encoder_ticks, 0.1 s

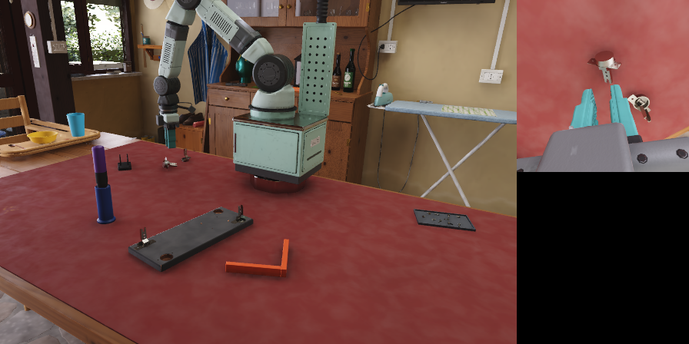R joints 77 44 -3 120 7 16 -55, 76 -429 855, 0 0 -100, -51 -86 0, 20. Camera 1125 572 1240, -82 -47 -33, -51 86 2
2920,2547,2012,3412,2130,2235,1420,20

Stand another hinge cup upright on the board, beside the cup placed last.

2927,2549,2012,3406,2131,2241,1420,20
